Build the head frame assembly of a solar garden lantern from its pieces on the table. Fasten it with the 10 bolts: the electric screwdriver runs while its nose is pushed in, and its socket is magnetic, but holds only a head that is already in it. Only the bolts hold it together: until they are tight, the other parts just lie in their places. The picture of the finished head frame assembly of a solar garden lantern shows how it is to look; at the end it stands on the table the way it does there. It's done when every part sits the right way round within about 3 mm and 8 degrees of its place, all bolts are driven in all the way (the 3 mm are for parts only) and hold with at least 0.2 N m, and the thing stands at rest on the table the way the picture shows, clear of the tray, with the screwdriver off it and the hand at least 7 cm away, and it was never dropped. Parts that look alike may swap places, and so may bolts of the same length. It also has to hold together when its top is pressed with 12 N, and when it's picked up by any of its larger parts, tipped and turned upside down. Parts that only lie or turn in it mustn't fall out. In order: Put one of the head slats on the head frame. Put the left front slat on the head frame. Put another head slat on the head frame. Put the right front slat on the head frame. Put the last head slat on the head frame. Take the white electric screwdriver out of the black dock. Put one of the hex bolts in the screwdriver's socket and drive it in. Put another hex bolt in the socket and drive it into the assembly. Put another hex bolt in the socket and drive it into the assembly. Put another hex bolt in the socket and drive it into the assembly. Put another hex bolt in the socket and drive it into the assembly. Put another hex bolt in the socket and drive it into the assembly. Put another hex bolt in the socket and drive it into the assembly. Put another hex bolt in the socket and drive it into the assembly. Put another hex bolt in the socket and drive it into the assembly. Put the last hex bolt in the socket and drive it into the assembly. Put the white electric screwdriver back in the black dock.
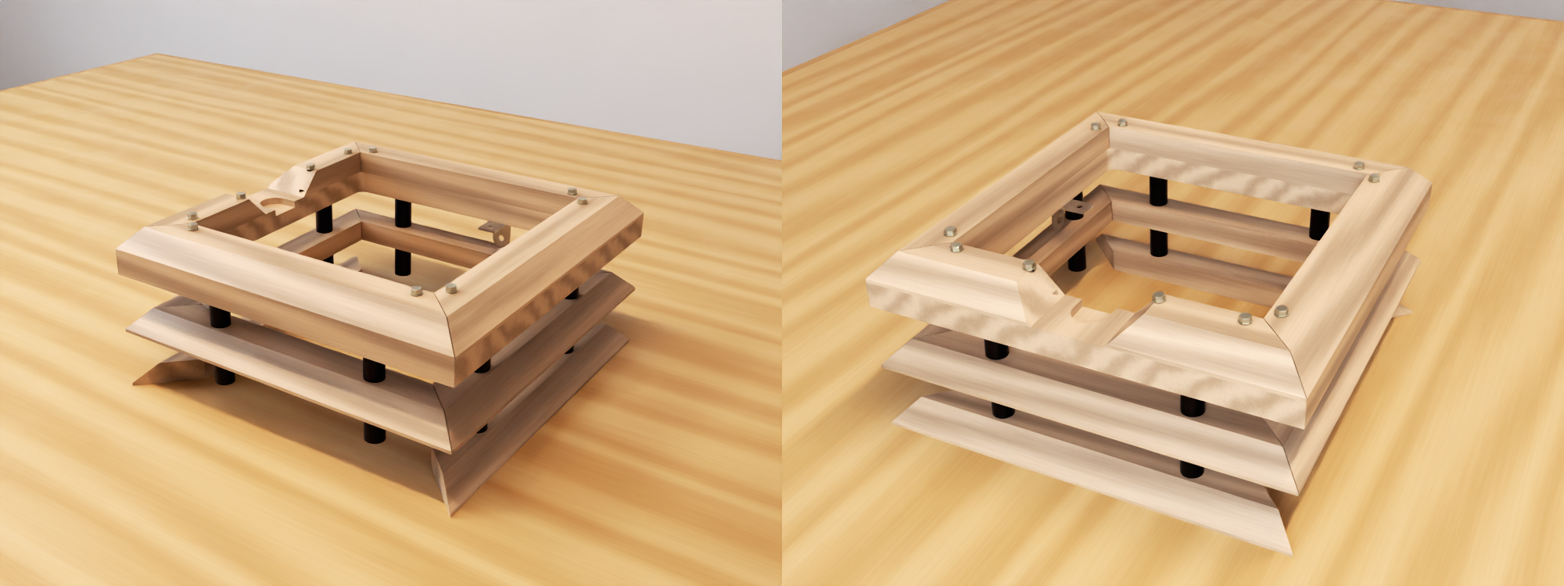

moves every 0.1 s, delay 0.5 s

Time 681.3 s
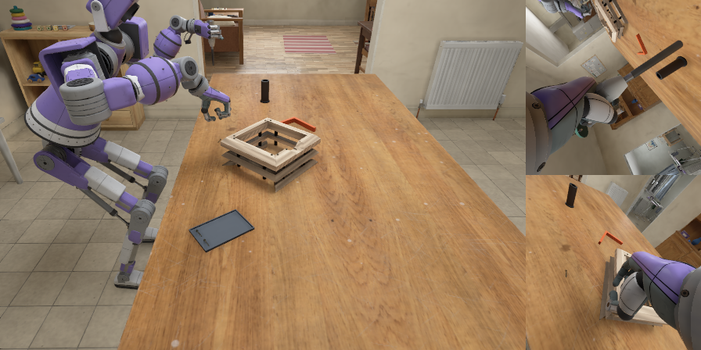C533 R462616524501600500585500552004t517534606i518560608m506544574r490540566e395569454 L457578684596506528472497596000t535436603i520462568m505463568r491467563e360625680

Li502493490 B499542501
B499542501
B499542500
B499540500
Lm500491491 B499540500
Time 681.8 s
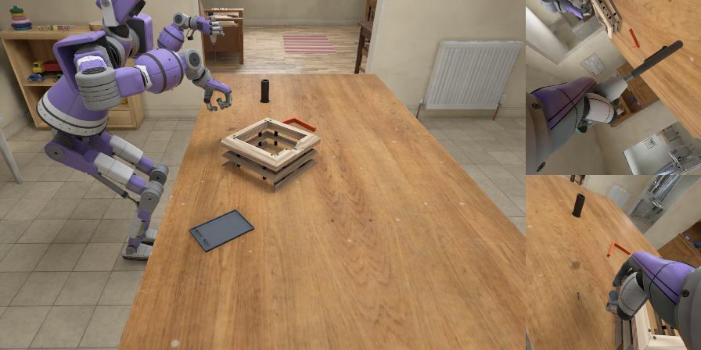C533 R461616548500600500585500552004t517534606i518560608m506544574r490540566e394569475 L457578707596506529472497596000t535436603i520462568m505463568r491467563e359625701

Lr499490488 B499540501
B500540501
Li501493490 B500538500
B499538500
B499537500
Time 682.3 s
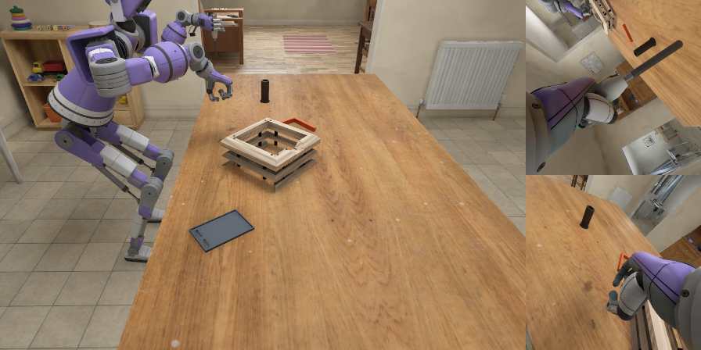C533 R460616570501600500585500553004t517534606i518560608m506544574r490540566e394569497 L456577729596506529471497596000t535436603i520463568m505463568r491467563e359625723

B499536500
B500535500
Lr498490489 B500533501
B499532501
Li500492491 B499530500
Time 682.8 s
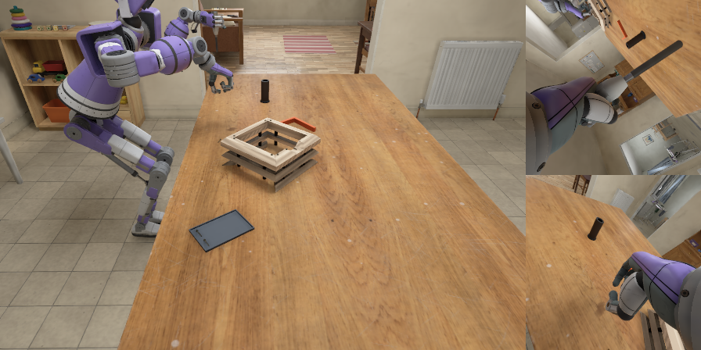C533 R460616589500600500585500553004t517534606i518560608m506544574r490540566e394569518 L455578748596506529471497596000t535436603i520463568m505463568r491467563e358625744

Lr499490489 B499529500
B500527500
B500525500
Li501493490 B500523500
B499521500
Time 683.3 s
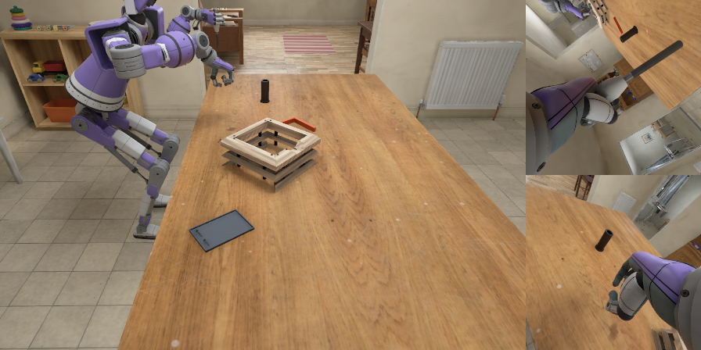C533 R460616607500600500585500553004t517534606i518560608m506544574r490540566e393569536 L455578767595506529471497596000t535436603i520463568m505463568r490467563e357625761

B499519500
B500517500
Lr500490489 B500514501
B500512501
Li502493490 B500510500
